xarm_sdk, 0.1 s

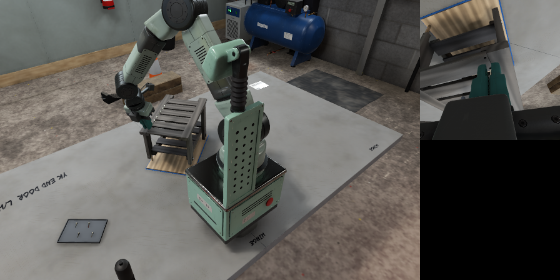R 409 93 992, 17 -29 -94, 86 52 0, 6. Camera -491 473 1644, 63 -48 -61, -62 -79 -2
arm.set_servo_cartesian([409.1, 93.5, 991.5, -179.9, 19.6, 121.1])
arm.set_gripper_position(54)

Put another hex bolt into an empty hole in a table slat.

arm.set_servo_cartesian([410.3, 89.6, 987.6, -179.9, 19.6, 121.0])
arm.set_gripper_position(0)
